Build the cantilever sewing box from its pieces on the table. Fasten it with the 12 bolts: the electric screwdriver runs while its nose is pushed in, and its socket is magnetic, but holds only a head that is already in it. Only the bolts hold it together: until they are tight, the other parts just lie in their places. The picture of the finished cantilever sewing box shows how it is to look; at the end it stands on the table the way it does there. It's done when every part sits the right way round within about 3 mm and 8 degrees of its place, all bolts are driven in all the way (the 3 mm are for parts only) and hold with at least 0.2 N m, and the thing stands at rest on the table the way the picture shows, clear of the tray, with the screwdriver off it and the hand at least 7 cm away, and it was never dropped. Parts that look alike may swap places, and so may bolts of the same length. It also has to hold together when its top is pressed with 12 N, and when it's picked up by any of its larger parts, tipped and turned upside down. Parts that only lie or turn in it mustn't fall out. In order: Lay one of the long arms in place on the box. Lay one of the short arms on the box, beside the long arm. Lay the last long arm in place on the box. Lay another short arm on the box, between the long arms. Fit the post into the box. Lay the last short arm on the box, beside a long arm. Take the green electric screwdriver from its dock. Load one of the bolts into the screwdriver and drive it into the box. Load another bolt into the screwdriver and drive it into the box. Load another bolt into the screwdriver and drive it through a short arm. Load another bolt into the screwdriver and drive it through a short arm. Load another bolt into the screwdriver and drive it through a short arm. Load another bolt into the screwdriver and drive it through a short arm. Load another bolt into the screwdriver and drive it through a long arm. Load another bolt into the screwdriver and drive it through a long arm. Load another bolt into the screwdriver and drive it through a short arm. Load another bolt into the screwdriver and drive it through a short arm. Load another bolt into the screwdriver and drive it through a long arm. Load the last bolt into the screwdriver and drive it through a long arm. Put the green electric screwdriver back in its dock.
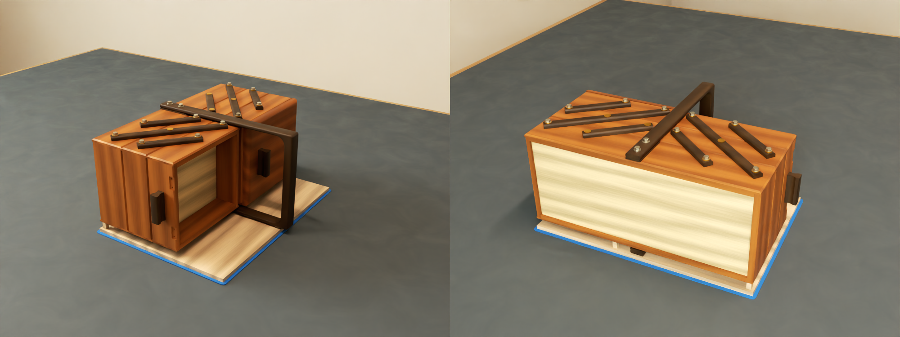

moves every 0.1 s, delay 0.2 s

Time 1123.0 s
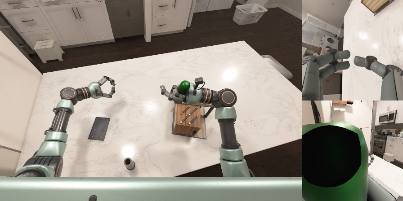C556 R508600334402492515516497599000t500505637i512469560m488468562e569631247 L446648371573535558504583445010t500513627i512486628m488486629e410624261 E500556

R505481538501506501500i500543460 L488518480481490507500
R504482534500505501500 L488520478481489508500t500498500
R503484529500504501500i500542459 L487520477481487508500t500495499i500502499m500502499
R503486523500504501500i500541460 L486520477481485508500t500493497i500504498m500504498
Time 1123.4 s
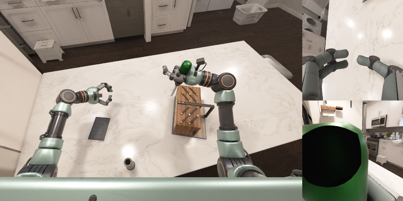C557 R510592352403488523523497597000t500505637i512469560m488468562e569628262 L440657364560559555505566425015t500516629i512485630m488485630e407624254 E500556

R503489517500504500500 L486520476480484509500t500490494i500507496m500508496
R502492511i500540460 L487519476480483510500t500491495i500508497m500508497
Ri500540458 L486519475480483510500t500491496i500508497m500508497
Ri500543460 L486518475480482510500t500497500i500504499m500504499
